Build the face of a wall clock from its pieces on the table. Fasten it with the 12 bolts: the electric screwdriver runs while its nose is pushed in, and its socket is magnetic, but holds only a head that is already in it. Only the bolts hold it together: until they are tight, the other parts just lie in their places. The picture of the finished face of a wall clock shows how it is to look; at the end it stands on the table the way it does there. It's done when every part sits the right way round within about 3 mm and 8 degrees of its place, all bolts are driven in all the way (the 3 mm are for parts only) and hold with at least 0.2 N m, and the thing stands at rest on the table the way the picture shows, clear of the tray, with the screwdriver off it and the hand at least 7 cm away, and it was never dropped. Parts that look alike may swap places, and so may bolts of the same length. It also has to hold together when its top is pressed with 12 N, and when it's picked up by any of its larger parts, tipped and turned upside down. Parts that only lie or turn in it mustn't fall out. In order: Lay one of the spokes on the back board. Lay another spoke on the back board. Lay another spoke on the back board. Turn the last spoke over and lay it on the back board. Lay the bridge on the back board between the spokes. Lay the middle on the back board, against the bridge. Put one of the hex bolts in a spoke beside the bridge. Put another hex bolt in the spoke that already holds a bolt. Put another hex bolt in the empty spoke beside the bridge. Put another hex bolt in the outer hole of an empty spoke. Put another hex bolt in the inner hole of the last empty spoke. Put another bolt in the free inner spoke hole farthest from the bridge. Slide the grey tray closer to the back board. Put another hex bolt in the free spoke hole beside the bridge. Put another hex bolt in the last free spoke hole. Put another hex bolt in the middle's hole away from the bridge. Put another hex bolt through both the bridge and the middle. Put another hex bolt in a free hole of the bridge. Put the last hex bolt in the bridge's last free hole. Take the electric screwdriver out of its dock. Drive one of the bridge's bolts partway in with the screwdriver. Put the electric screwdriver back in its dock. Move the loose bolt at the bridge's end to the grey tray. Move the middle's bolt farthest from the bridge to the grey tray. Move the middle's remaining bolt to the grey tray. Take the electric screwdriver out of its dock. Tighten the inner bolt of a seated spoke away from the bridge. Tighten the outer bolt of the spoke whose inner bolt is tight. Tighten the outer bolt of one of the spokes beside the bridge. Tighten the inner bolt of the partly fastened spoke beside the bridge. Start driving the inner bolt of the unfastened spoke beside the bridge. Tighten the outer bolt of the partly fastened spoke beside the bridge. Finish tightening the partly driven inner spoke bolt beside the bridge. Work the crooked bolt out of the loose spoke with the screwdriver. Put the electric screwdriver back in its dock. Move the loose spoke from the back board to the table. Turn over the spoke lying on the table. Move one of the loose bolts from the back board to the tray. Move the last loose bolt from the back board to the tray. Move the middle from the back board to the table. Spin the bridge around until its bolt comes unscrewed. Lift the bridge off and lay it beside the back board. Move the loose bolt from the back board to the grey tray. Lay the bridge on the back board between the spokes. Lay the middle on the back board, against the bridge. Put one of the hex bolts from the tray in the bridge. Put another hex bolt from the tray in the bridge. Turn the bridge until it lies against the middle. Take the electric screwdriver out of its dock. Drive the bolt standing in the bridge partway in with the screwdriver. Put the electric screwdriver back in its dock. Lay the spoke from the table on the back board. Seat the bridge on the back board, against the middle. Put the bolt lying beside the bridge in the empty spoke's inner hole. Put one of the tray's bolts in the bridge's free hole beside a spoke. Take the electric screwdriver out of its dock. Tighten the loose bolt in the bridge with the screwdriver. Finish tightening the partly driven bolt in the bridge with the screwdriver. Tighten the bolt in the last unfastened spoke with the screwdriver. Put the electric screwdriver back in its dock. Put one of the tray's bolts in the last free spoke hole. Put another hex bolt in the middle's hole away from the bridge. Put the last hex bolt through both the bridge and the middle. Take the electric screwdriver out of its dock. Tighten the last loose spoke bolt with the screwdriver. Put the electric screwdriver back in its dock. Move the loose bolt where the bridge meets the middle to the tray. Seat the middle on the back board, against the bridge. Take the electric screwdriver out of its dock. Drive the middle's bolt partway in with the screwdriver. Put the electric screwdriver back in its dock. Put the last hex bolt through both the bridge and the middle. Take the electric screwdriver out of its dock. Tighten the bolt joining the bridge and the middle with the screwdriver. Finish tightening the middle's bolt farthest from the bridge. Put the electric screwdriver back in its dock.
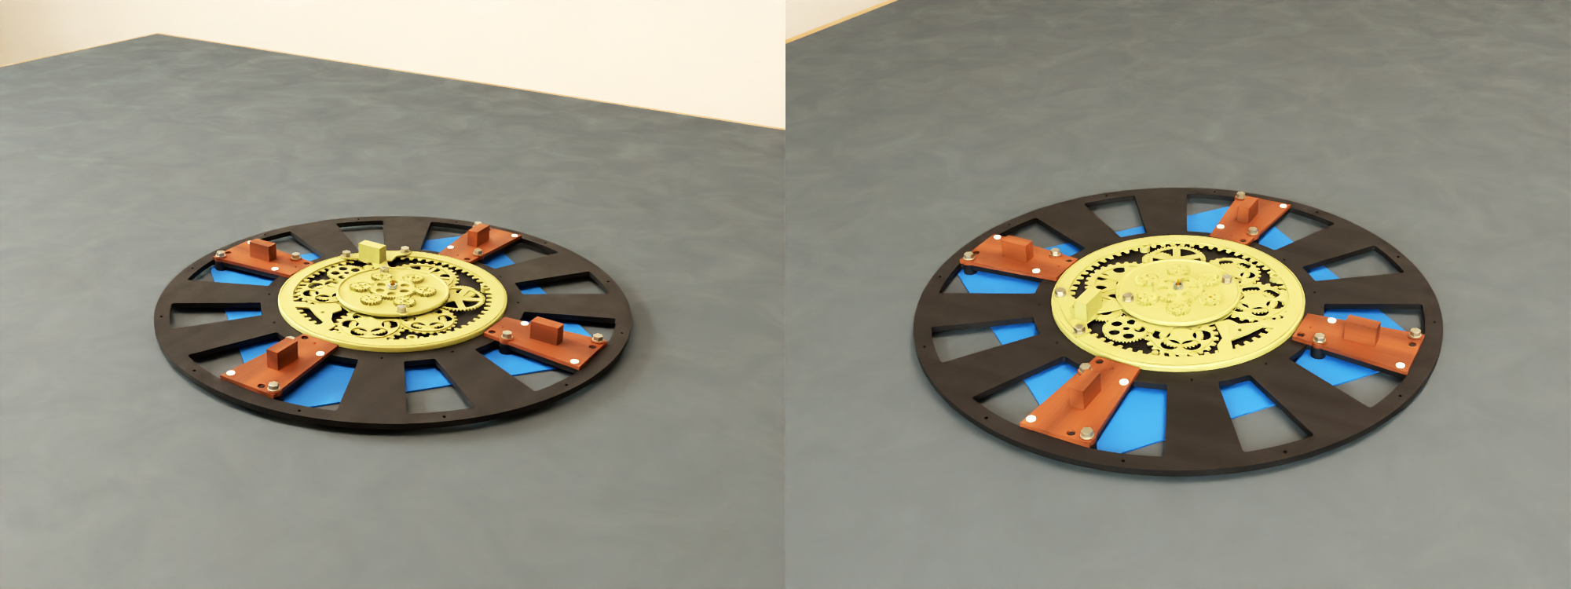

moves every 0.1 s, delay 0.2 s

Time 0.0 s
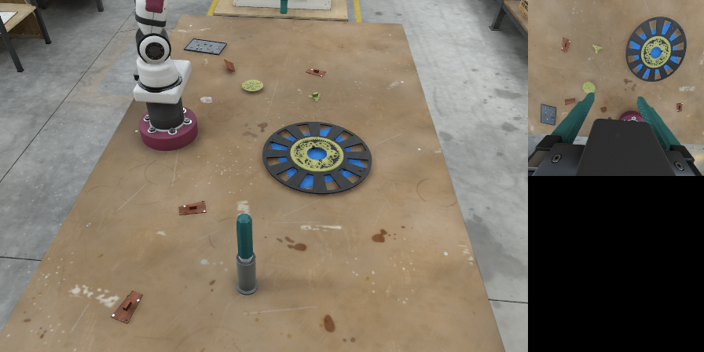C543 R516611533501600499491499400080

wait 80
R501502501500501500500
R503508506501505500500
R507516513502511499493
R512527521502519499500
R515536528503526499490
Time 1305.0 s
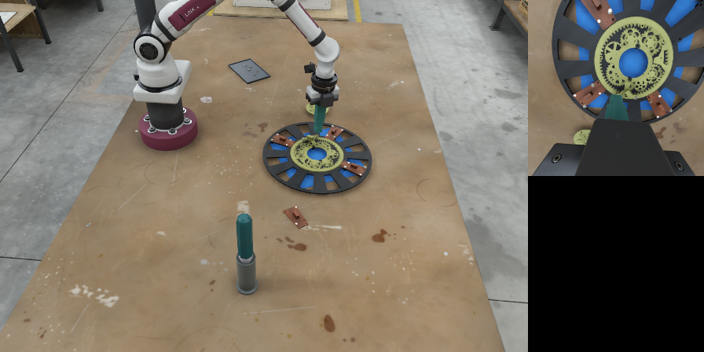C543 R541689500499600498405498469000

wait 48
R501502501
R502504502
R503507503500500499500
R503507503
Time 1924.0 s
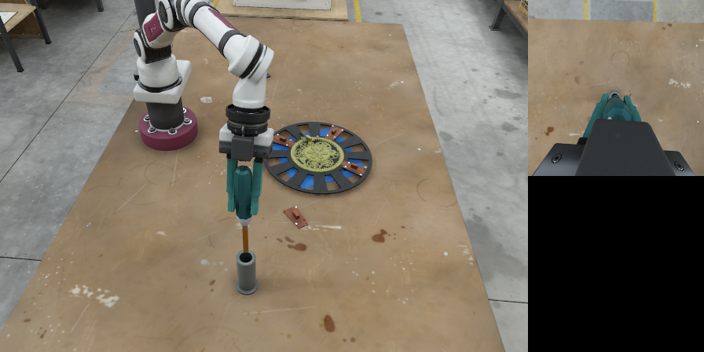C543 R493635374493593465402499518028

R512501520500486500500
R517502529501480500500
R522504536501474500500
R525505540501471500500
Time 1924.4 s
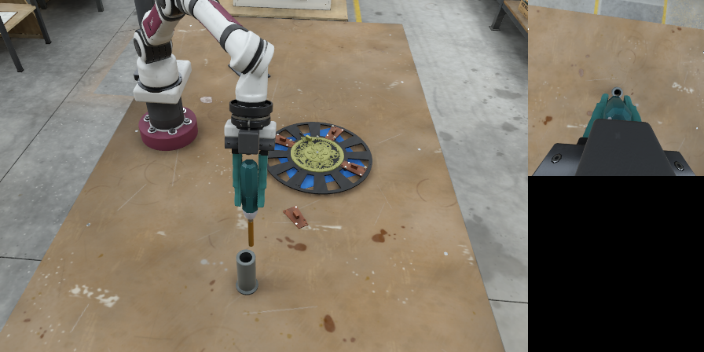C543 R496636379497593464400499507028

R525505544501470500500
R524505545501469501500
R525505546501468501500
R525506546501468500500
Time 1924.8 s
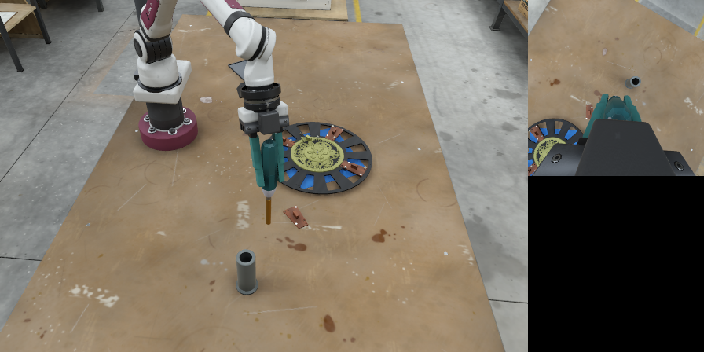C543 R507638397513593466407499462028

R524506548502468500500
R523507549502467500500
R523506549501466500500
R522506548501466500500
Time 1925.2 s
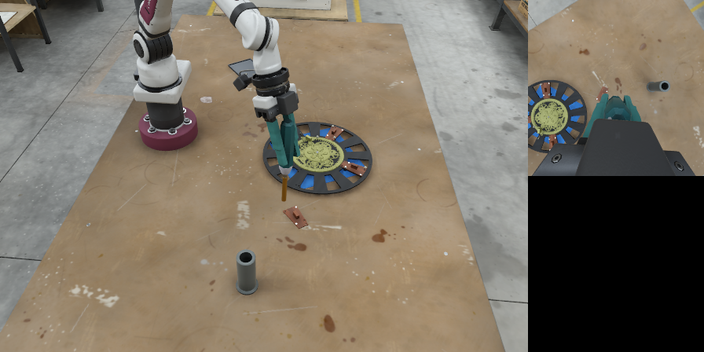C543 R516641414524594474430498429028

R520506548501466500500
R519507548501466500500
R519508549501465500500
R519509550501465500500
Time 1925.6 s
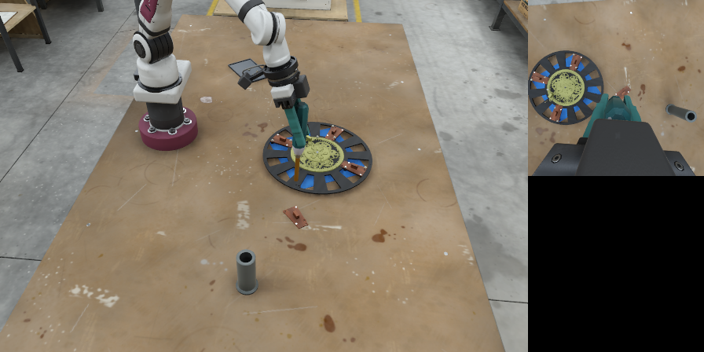C543 R525644436534594491477498403028

R517508551501465500500
R516508551501465500500
R514508549501464500500
R513508548501464500500
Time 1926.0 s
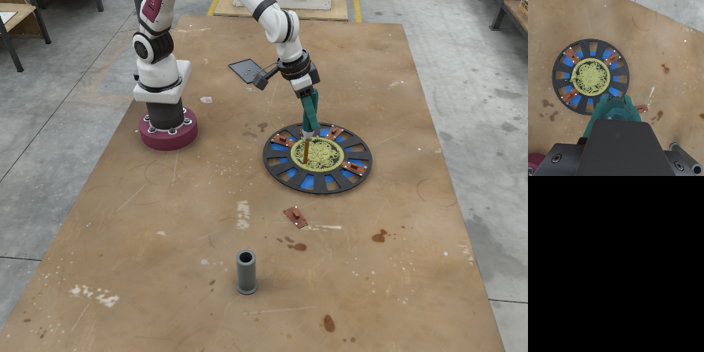C543 R533648457533594508526499404028

R513507548501464500500
R513507548501464500500
R512509548501464500500
R511509548501464500500
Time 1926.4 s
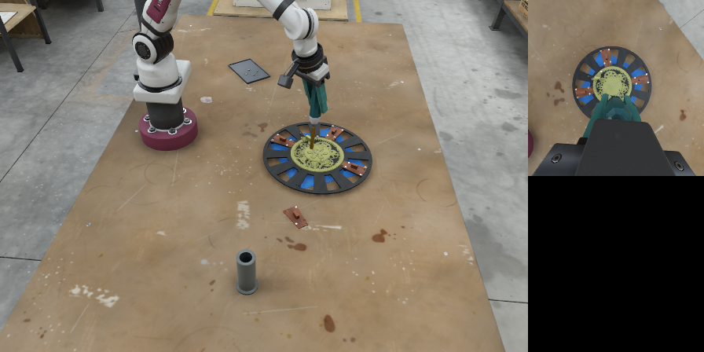C543 R538651475526594522566499425028

R509510547501465500500
R507509543501468500500
R505507532502476499500
R503504520502485499500
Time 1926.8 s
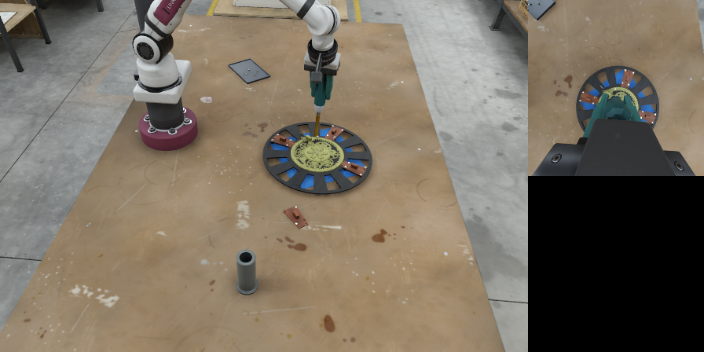C543 R542655495511594532594500467028

R501502509501493500500
hold
R501499500
hold
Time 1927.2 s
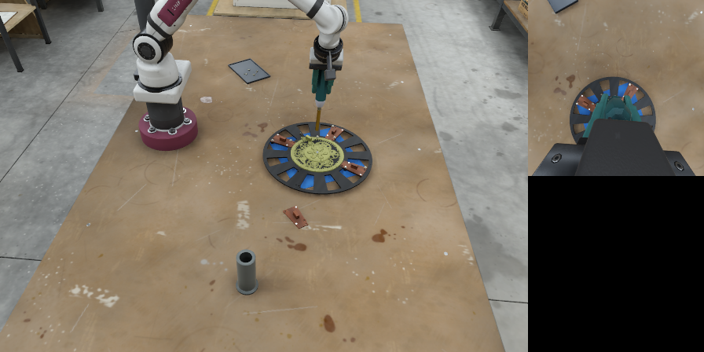C543 R543658505503594535600500492028

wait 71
R500500499
R500501496
R500502493
R500503493
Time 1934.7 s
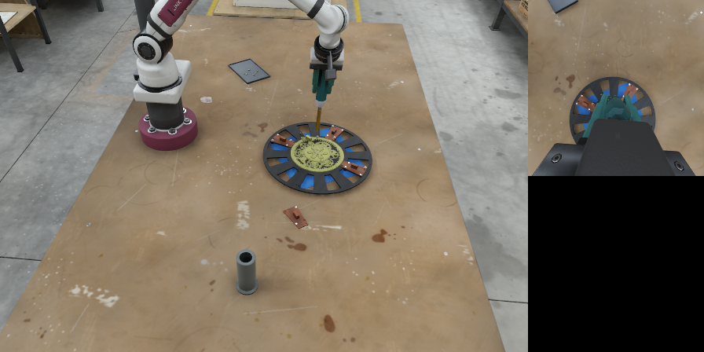C543 R543658505503594535600500491028

R501503494
R501503495
R500502497
hold
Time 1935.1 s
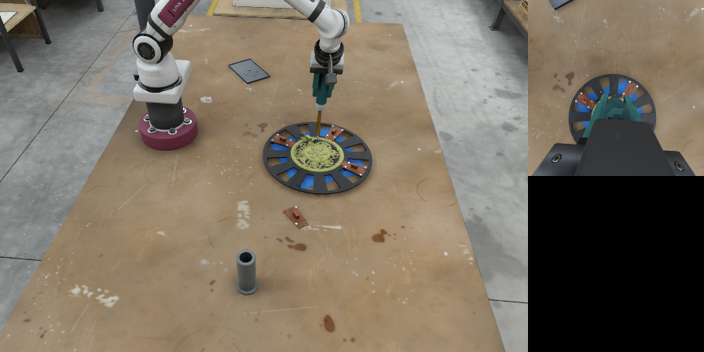C543 R543659502503594535600500491028

hold
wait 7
R501499500
R502499500500500501500
hold
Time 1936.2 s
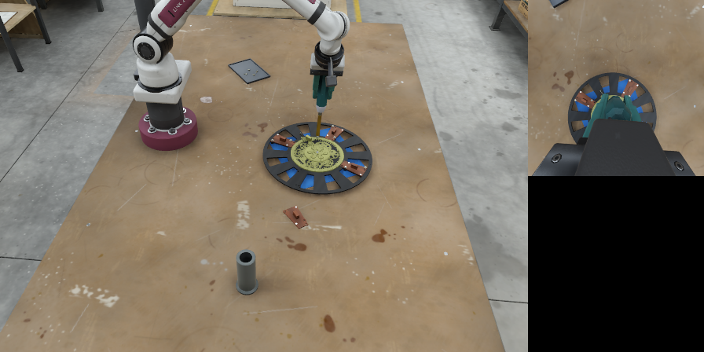C543 R543660502503594535600500491028

hold
hold
hold
hold
hold
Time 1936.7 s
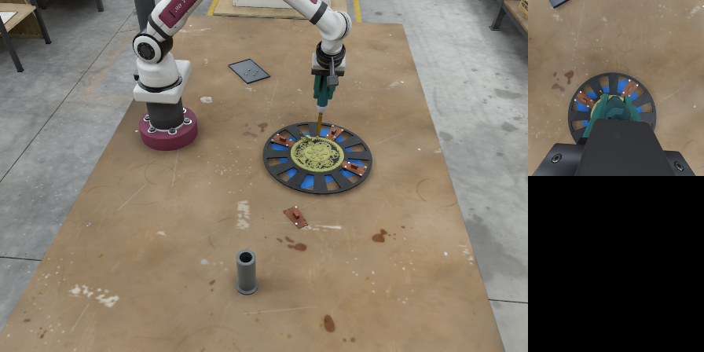C543 R544660502502594535600501491028

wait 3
R500501500
R500502500
R500503500
hold
R500501500
R499500500
